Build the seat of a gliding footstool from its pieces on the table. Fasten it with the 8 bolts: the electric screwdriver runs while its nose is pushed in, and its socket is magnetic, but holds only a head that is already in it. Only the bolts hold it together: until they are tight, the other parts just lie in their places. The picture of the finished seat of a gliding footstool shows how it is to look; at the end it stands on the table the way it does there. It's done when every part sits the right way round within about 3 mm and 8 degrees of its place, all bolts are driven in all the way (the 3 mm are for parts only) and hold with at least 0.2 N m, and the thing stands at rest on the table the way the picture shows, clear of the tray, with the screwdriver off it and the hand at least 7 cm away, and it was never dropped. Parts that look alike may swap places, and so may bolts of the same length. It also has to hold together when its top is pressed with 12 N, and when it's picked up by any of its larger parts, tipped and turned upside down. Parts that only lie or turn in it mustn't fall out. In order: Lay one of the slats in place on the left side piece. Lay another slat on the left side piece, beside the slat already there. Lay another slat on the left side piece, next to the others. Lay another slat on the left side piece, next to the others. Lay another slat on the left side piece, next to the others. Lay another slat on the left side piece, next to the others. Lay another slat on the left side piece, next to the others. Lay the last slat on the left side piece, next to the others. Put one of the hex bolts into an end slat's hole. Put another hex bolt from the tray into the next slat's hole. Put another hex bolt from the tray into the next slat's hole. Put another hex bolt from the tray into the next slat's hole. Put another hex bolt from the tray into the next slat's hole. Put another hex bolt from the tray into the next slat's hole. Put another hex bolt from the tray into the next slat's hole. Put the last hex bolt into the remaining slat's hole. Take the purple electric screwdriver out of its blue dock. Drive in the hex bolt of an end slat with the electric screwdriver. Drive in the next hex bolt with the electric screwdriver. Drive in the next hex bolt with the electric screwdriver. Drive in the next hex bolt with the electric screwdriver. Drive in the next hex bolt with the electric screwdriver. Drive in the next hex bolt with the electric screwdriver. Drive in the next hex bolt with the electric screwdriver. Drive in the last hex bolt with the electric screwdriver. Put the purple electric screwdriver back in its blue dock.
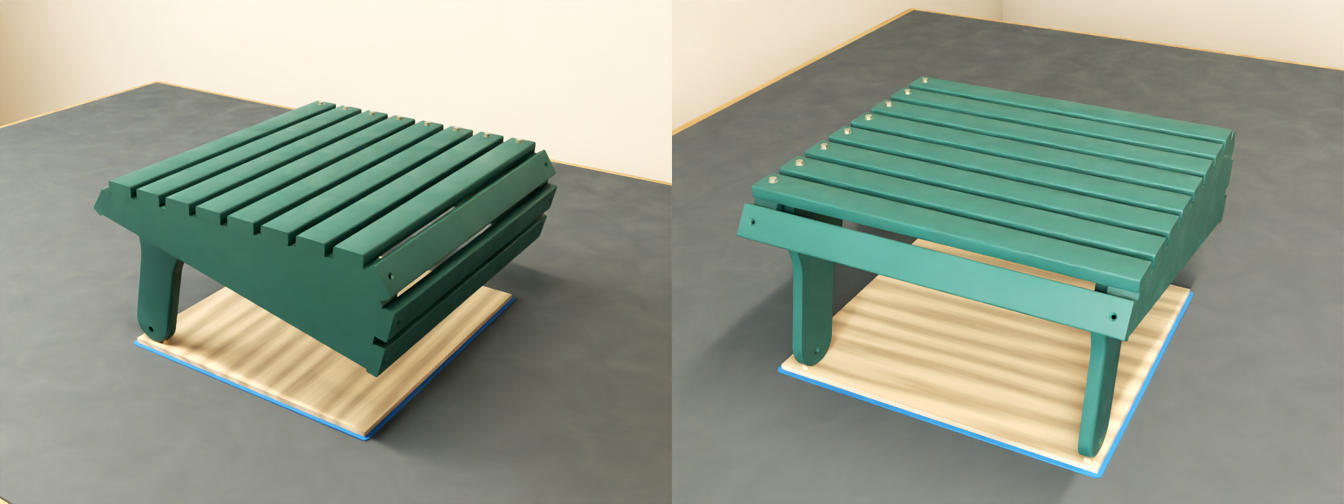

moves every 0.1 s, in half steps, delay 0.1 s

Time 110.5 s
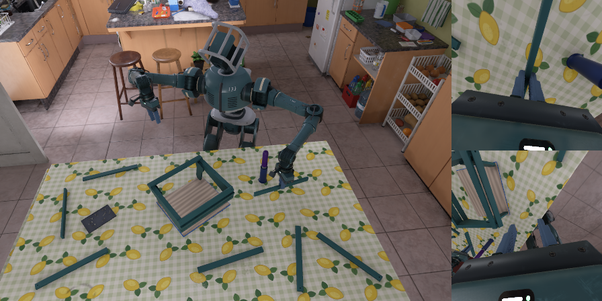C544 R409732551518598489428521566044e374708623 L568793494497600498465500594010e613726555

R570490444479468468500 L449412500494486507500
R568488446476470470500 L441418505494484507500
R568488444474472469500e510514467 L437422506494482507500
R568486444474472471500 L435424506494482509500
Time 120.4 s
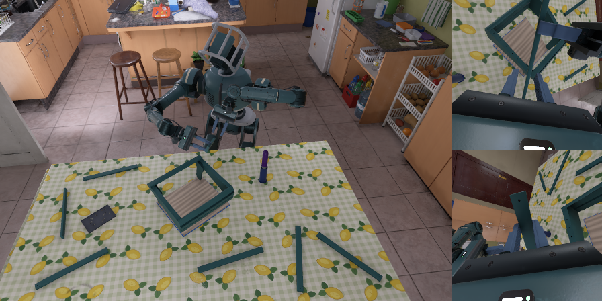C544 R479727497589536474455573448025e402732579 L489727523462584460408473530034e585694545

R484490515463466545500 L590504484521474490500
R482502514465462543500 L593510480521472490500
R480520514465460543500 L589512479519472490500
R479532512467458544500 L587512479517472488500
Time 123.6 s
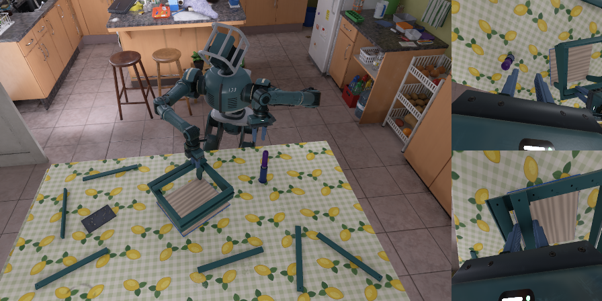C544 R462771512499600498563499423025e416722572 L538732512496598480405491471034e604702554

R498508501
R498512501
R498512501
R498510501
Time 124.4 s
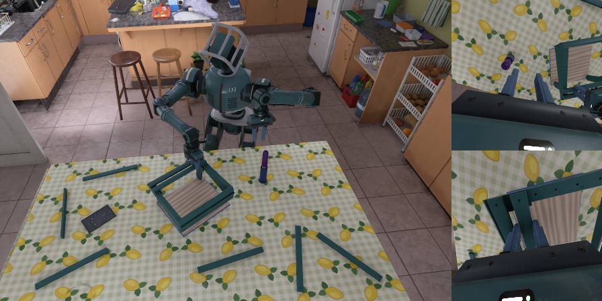C544 R461774512499600498563499423025e415723572 L538732513496598480405491471034e604702554

hold
hold
hold
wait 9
R500500500498500500514
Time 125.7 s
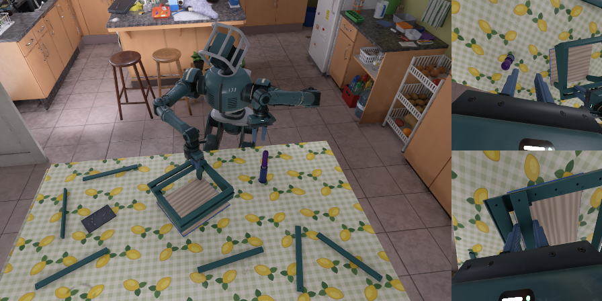C544 R461774512499600498563499423025e415723572 L538732512496598480405491471034e604702554

R500500500498500500505
hold
R500500500
R500494500
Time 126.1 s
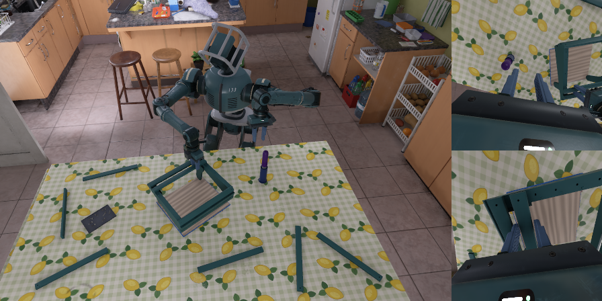C544 R461774512499600498563499423030e415723572 L538732512496598480405491471034e604702554

R500480498
R500476498
R502486500
R500498500500500502477
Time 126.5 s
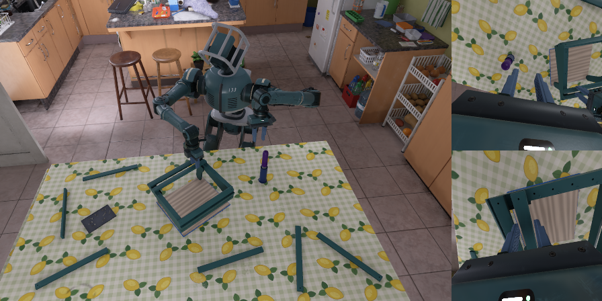C544 R461771512499600498563499423030e415722572 L538732512496598480405491471034e604702554

hold
R500502500
hold
hold
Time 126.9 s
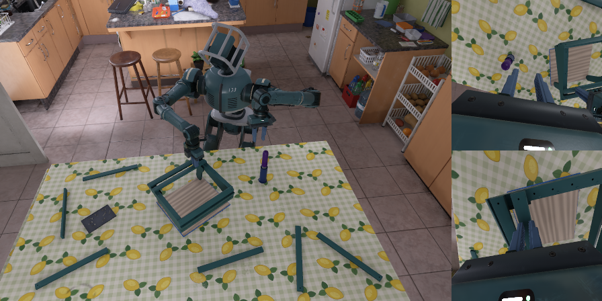C544 R462771512498600497563499423006e415721572 L538732512496598480405491471034e604702554

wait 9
R500502500
R500504500
R500506500
R500506500
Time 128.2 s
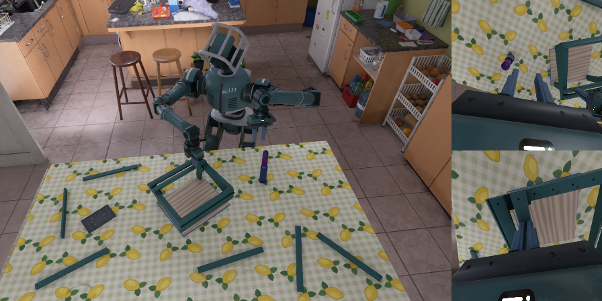C544 R462771512498600497563499423005e415722572 L538732512496598480405491471034e604702554

R500506500
R500508500
R500508500
R498508501
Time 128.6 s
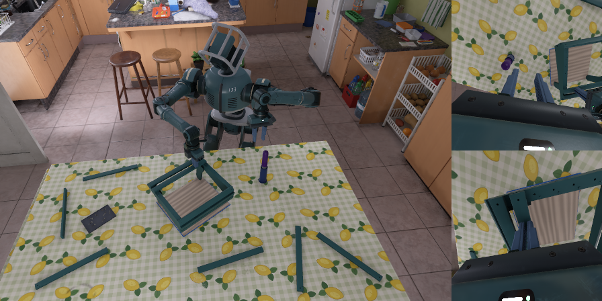C544 R462772512499600497563499423005e415722572 L538732512496598480405491471034e604702554

R497508503
R497508505
R496508507502500500500
hold
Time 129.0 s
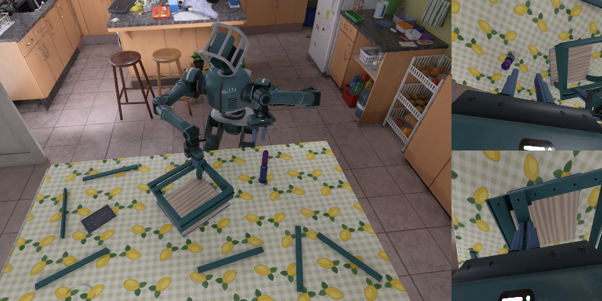C544 R461772513499600497563498423005e414722573 L538732512496598480405491471034e604702554

R497508505
hold
R497506505
R497504503
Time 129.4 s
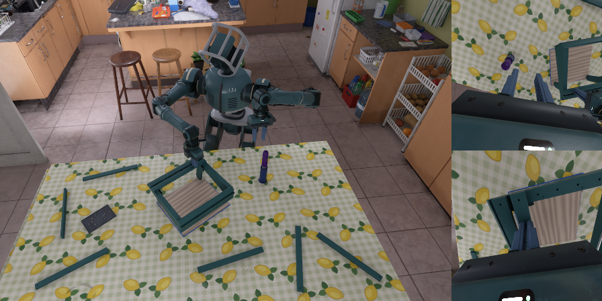C544 R461772514499600497563499423005e414722573 L538732512496598480405491471034e604702554

hold
hold
hold
Re498512500
hold
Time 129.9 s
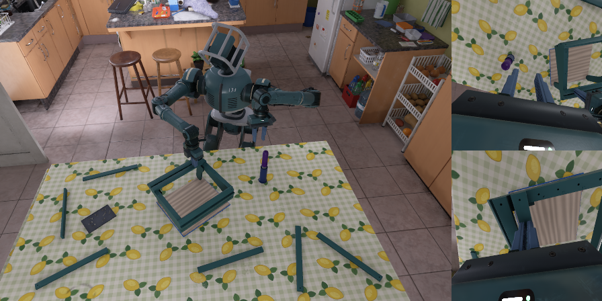C544 R461772514499600497563499423004e413722573 L538732512496598480405491471034e604702554

hold
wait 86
R498504501
R495504505
R494504507
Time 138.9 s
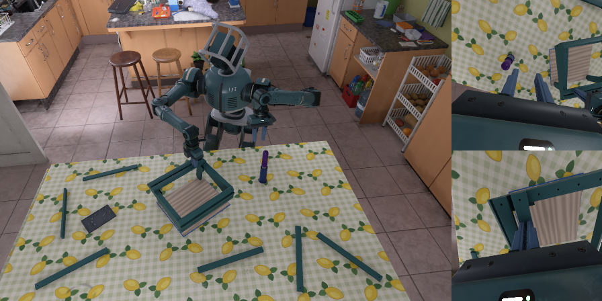C544 R461772514499600497563499423005e413724573 L538732512496598480405491471034e604702554

R494504507
R497504503
R500504498
R503504497
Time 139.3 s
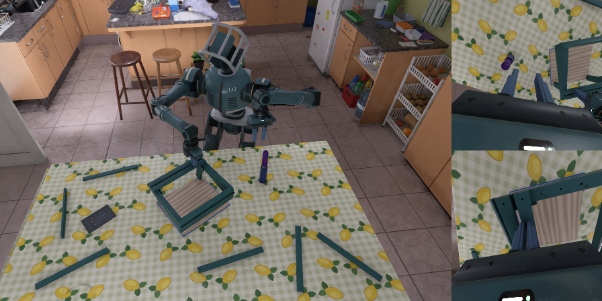C544 R460772515499600497563499423005e412724573 L538732512496598480405491471034e604702554

R505502495
R505488495
R500470498500500500540
R473464510499502498540
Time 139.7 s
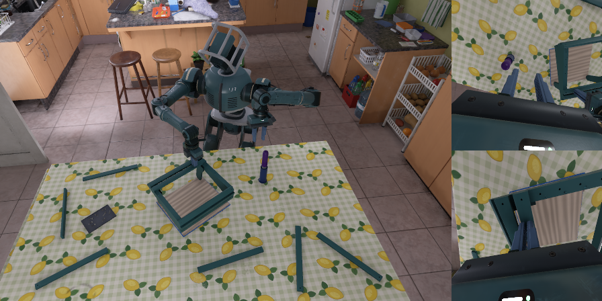C544 R461772514499600498563499423005e413723573 L537732512497598480405491471034e604702554

R442474521499506498536
R418488528499508496500
R407496530501510496500
R403504531500510498500
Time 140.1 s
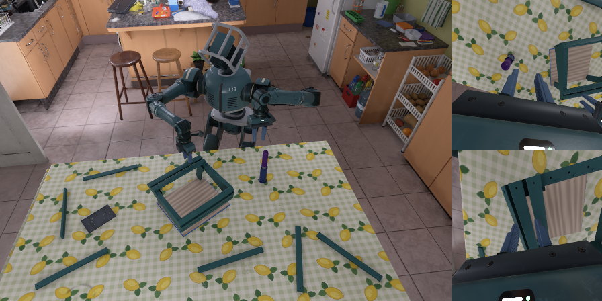C544 R450766518500600497560497420037e403721579 L537732512496598480405491471034e604702554

R404512533500510498500
R404528533500510498500
R405540531500510498500
R405544531500510498500
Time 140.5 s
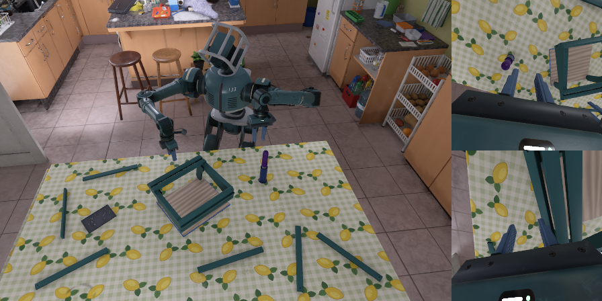C544 R428769525502600497554496416046e389724591 L538732512496598480405491471034e604702554

R407542530500510500500
R411538531500510500500
R411536529500510500500
R409536530500510502500
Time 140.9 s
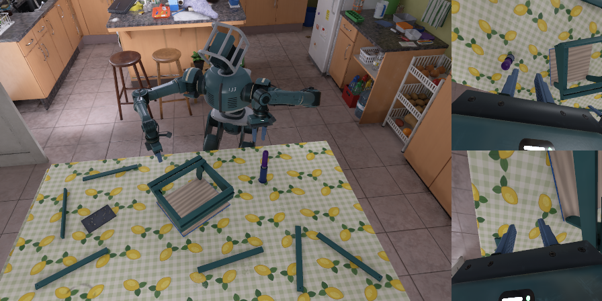C544 R408778532503600497547496412046e379729603 L538732512496598480405491471034e604702554

R408538532501510502500
R413540531501508502500
R416544528501508502500
R418544528500510502500
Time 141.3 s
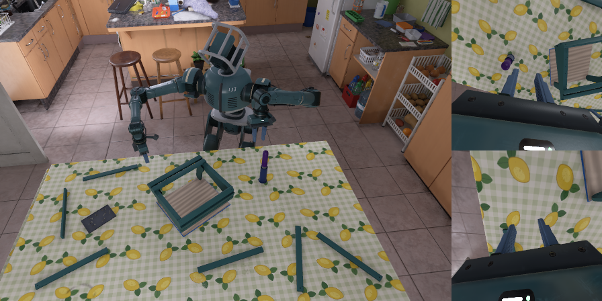C544 R388786538502600497541497409046e374732613 L538732512496598480405491471034e604702554

R417544532501510502500
R415542532501508502500
R418540528501508502500e494504517
R433532522501506502500
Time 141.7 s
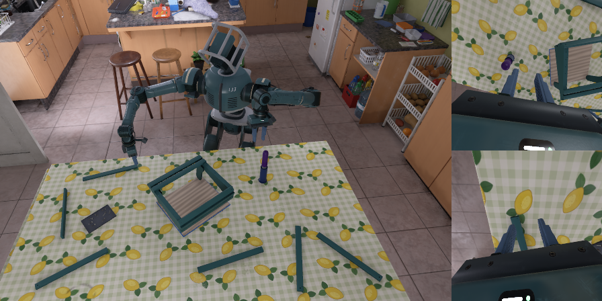C544 R370796545500600498535498406046e372735620 L538732512496598480405491471034e604702554

R454518514501504502500
R476510507
R491504502500502502500
hold
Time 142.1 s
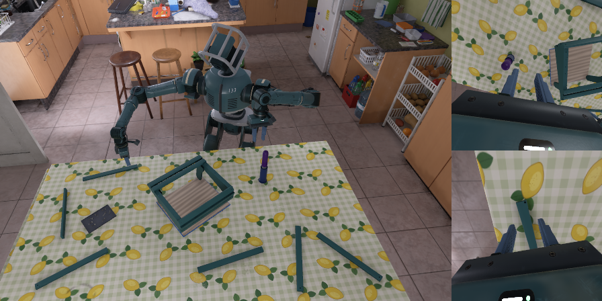C544 R359801548499600499532499405046e371736621 L538732512497598480405491471034e604702554

hold
hold
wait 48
R496502499500500502503
R475508492496500509500
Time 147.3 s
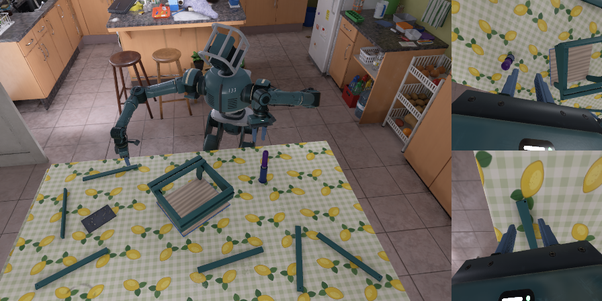C544 R359801548498600499531499405046e371736621 L538732512496598480405491471034e604702554

R450516486493500521496
R423524478490498533500
R406528470487498540500
R406526470486498542500
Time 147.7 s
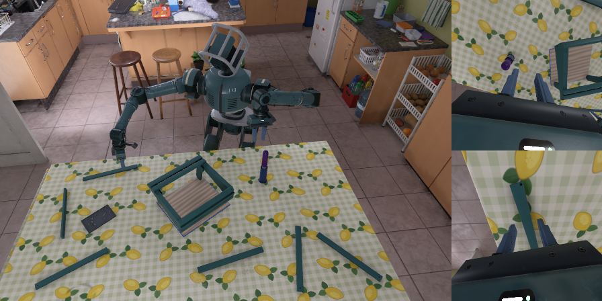C544 R349805546484598494532499405044e372737620 L538732512496598480405491471034e604702554

R418524473488500536500
R443522481491500522500
R465524490495500511500
R484524496
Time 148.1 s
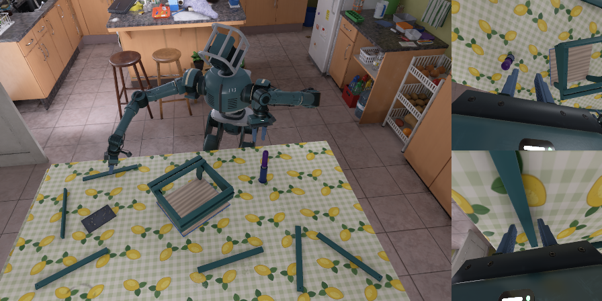C544 R332811540461591486532499405044e374741615 L538732512496598480405491471034e604702554

R496524501500500502460
R500514502500500502460
R502504500500500502460
R502500500500500500466
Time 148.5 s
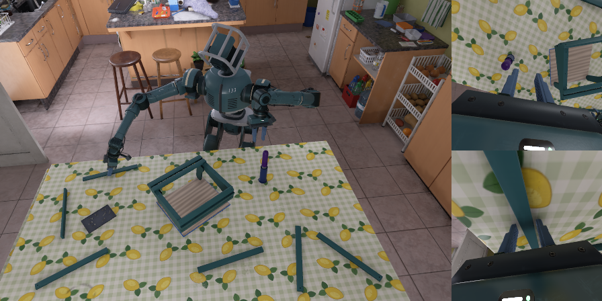C544 R329815540458590485532499405034e375743614 L538732512497598480405491471034e604702554

hold
hold
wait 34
R500496500 L498500501500502500510
R500482500 L490498506500514500500
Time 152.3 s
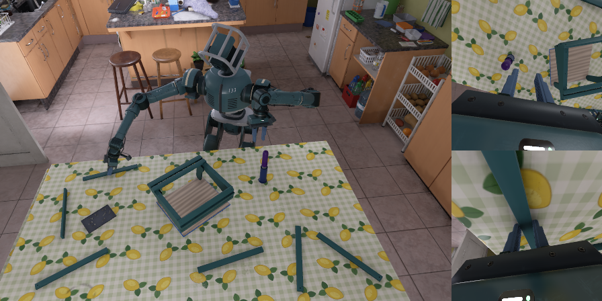C544 R330815540458590485532499405025e375743614 L538732512496598480405491471034e604702554

R504464499500500498500 L481496512500528500500
R522450501497504487500 L469496519500546500500
R542444504494510472500 L461494526500560500500e492492492
R565438505495516458500 L459492527498568500500
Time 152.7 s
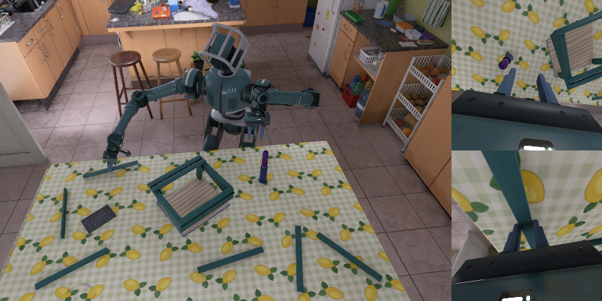C544 R333807540464592485530496405025e373740616 L532731516491598482400491498044e603702553

R583434505496518448500 L459494527498570501500
R591434505499520442500 L458496529498568501500
R593436507503520441500 L456492531495568503500
R599444506506520438500 L454492530495570505500
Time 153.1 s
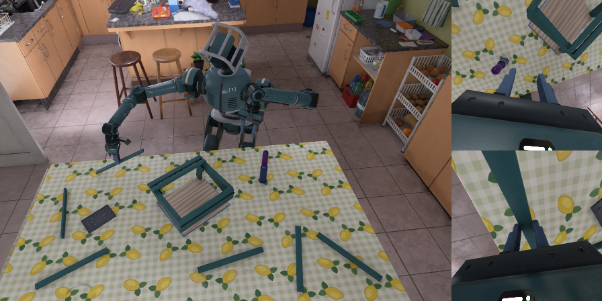C544 R350792541500599485512485402025e372735620 L523730523483598486413491548044e601702551

R603452507510522437500 L454490528495570505500e484496490
R603454507515520436500 L454490528493570504500
R597452508519518437500 L454490530490568506500
R592452511523518437500 L454490530490568508500
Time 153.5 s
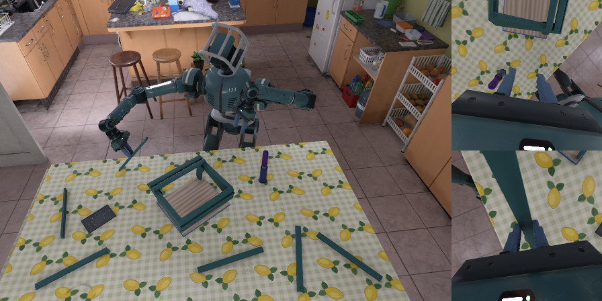C544 R371781542543590490492493401025e372735618 L513727530474596493450492586044e597701549

R592452511527516438500 L456490531490570508500
R590454510530514439500 L456490529490568510500e480502487
R590454509532512440500 L456490529487568511500
R589454506534510442500e505520495 L454488528487568513500
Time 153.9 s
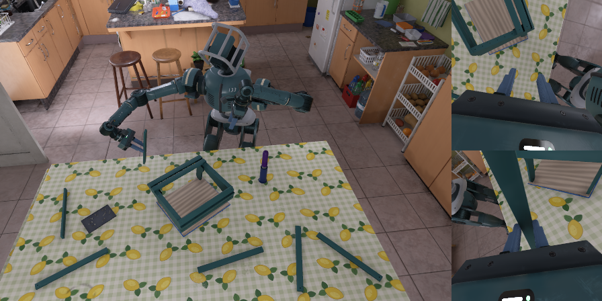C544 R390770544578563499482520404025e373738616 L503725537466594501500499600044e592702545

R587454506536508443500 L454488528487566513500
R582456509538506443500 L454488528484566515500
R577456512538502443500 L452490530484566517500
R575454513539500445500 L454490532484566517500
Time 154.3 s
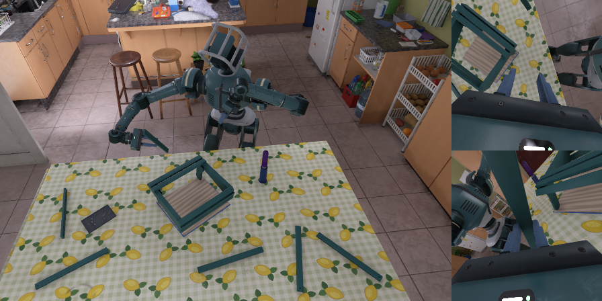C544 R408761545597524506493551414025e374743616 L494723544459591510548512587044e586703541

R575454511541500446500 L456488531483564519500
R576456507543498448500 L458488531481564520500e469512485
R577460503543496448500e504526509 L456490531481564522500
R575460503543494448500 L454490530480564524500
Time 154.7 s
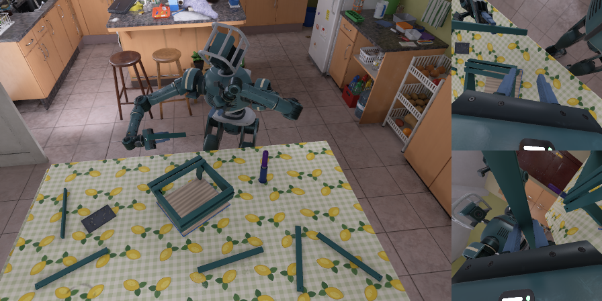C544 R424752547598482508519573434025e375750619 L485721551453586520580532551044e578706537

R573458504542492450500 L454490530480562526500
R571458504542492450500 L454490530481560528500
R569460504542490450500 L456492531482556527500
R566464501542488452500 L463502528485542521500
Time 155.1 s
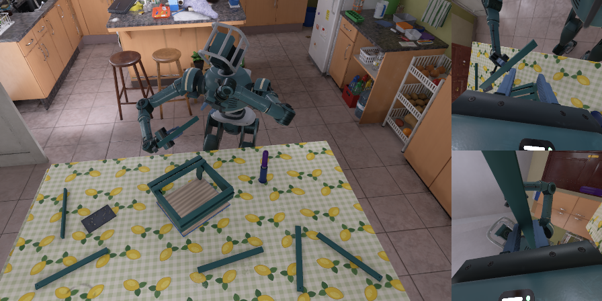C544 R440744548583444501552576462025e376757620 L475719557448580530585553505044e569710533

R560468499537488457500e516534491 L467512525490528516500
R545476500528492467500 L472522522494514507500e482510496
R531486501519494478500 L478526517498504501500
R514492501509498488500 L487518511
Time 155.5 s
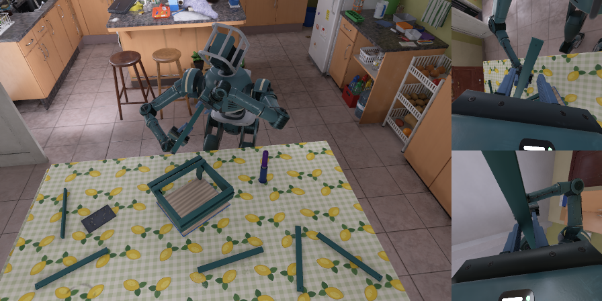C544 R452738548564423490575564485025e380765619 L468722562447578534579560486044e563714531

hold
hold
hold
hold
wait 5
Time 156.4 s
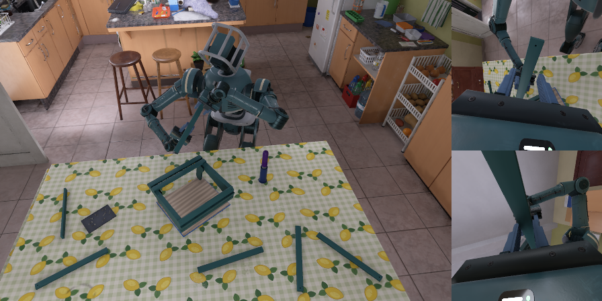C544 R454738548561422489577562486025e381766619 L467724563447577534579560486044e562714531

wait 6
L498504500
L491516502
L485528505502502500500
L482528506
L484524507
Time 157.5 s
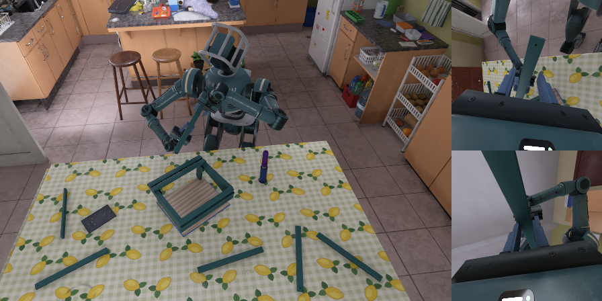C544 R454738548561422489577562486025e381766619 L465727563447577535579560486044e561716531

L486520507
L490516506
L495508503
hold
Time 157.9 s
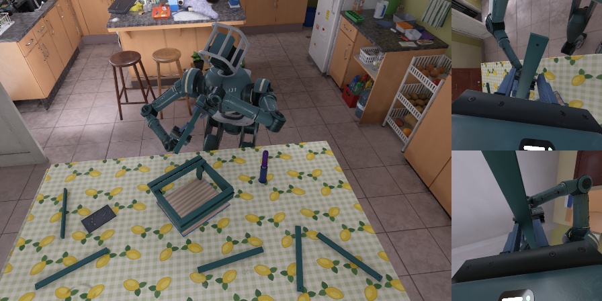C544 R453738548561422489577562486025e381766619 L462731565447577536579560486044e559718530

hold
L500498500500500500460
L500500500500500500460
L500500500500500500461
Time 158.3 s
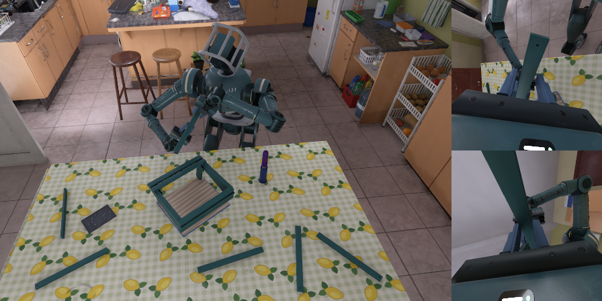C544 R454738548561422489577562486025e381766619 L462732565447577535579560486034e558718530

hold
hold
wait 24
R502500500500500500521
hold
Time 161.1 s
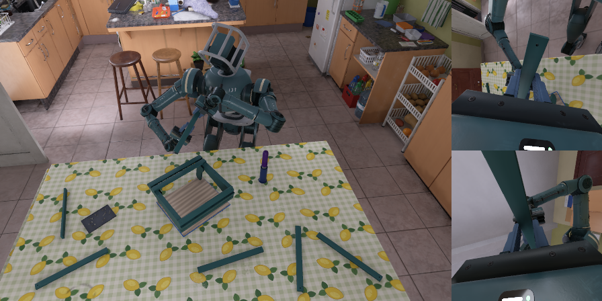C544 R454738548561422489577562487025e381766619 L462732565447577536579560486025e558718530

hold
hold
hold
R491508502 L505492497
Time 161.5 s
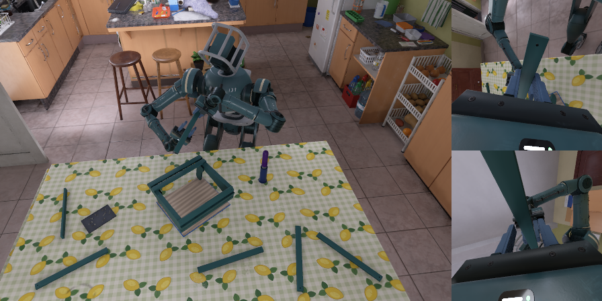C544 R454738548561422489577562487046e381766619 L462732565447577536579560486025e558718530

R478524505 L510482492
R469534511496500507500 L511488480494502501500
R463536518494498519500 L506504464488506499500
R469522519486498536500 L504524448482510500500
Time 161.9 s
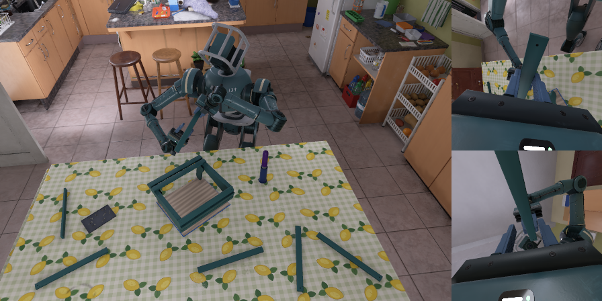C544 R449743550564424490575565486046e380766621 L464730562447578534578560484025e560717530

R481504520478498550500 L501540433474512498500
R489494522474496558500 L501546424470514495500e500502500
R486494524474494560500 L501546424469516493500
R482496523472492561500e480434508 L500548422467516490500
